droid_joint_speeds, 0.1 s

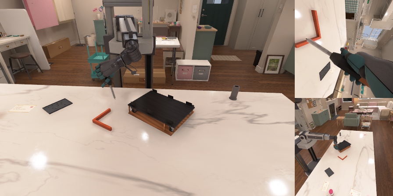R joints -16 80 72 -64 -86 30, 604 -39 208, -36 -75 -56, 90 -44 0, 0, tips 65 96 79, 21 40 85, 5 33 79, -11 32 75, -28 38 72. Torso joints 685. Base. Camera 1412 296 573, -85 -8 -52, -9 100 -1

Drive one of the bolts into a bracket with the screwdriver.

[-0.39, -0.02, 0.075, -0.30, -0.05, -0.41, 1.00, 0.000, 0.000, 0.000, 0.000, 0.000, 0.000, 0.000, 0.000, 0.000, 0.000, 0.000, 0.000, 0.000, 0.000, 0.000, 0.000, 0.000, 0.000, 0.00]
